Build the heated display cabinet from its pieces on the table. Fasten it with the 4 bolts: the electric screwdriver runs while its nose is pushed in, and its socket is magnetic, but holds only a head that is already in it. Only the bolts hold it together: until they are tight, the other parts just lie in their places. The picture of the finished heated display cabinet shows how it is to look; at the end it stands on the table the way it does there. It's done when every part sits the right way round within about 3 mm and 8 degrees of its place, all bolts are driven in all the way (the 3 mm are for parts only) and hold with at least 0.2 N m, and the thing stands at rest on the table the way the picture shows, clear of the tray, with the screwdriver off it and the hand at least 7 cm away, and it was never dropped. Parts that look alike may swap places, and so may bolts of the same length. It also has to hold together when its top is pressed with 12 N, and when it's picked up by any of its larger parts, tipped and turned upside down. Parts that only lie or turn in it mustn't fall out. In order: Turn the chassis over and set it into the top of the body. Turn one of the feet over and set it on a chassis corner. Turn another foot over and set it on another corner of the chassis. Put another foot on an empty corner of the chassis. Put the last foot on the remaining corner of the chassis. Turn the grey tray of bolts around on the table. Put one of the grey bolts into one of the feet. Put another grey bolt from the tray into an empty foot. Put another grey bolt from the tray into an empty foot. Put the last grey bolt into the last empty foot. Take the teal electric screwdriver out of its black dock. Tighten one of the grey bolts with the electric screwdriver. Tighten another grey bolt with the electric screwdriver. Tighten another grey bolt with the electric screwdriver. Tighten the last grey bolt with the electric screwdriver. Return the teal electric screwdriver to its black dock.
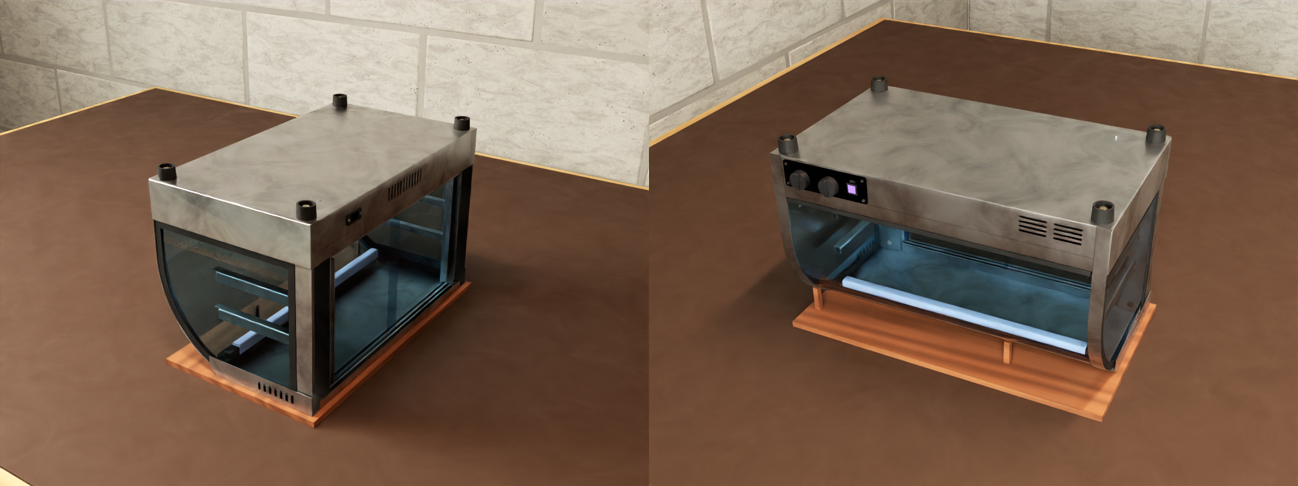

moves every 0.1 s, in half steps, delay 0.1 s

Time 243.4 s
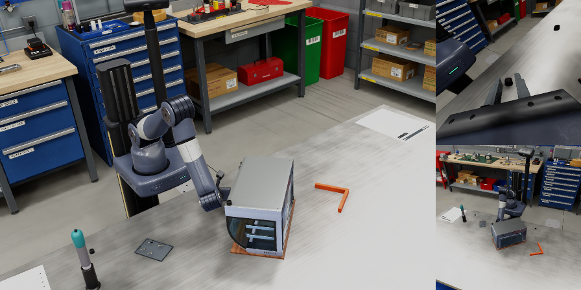C530 R480771626510545589599500489030e452668603

R498492501483500502504
R500490502475500502500
R499490504468500502500
R497492505464500503500
R497492505464500505500
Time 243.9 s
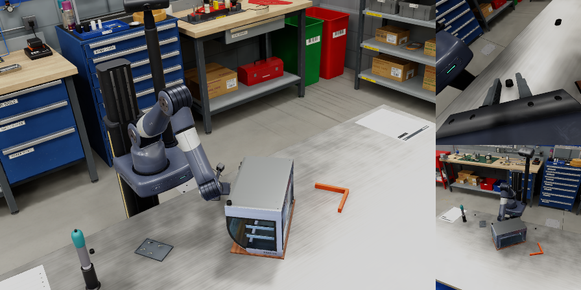C530 R480769627509560579599500488034e450658610

R499494504464500505500
R500494502464500503500
R500494502464500503500
R499494504464498503500
R499496504464498503500
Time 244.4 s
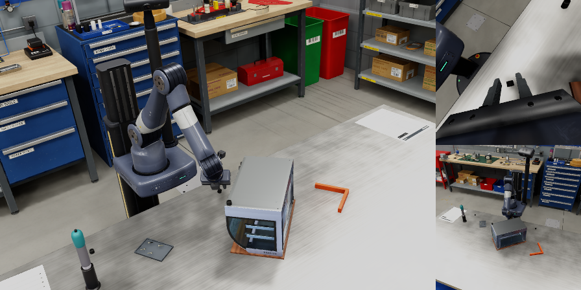C530 R480768628506584554599500488034e446645625

R497496503464500503500
R498496501464500503500
R498496500464500505500
R498498500464500505500
R499498498464500503500
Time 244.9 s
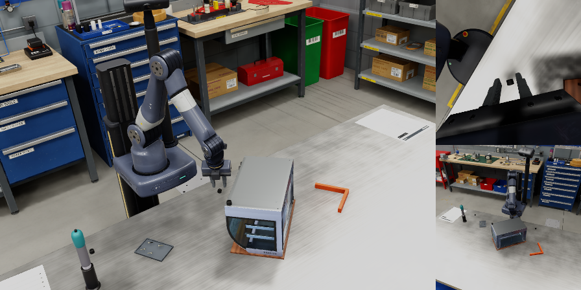C530 R480767628502597523599500489034e443637639

R499498496464500503500
R497496495464500503500
R497496495464500503500
R499496496467500502500
R501496496471500501500
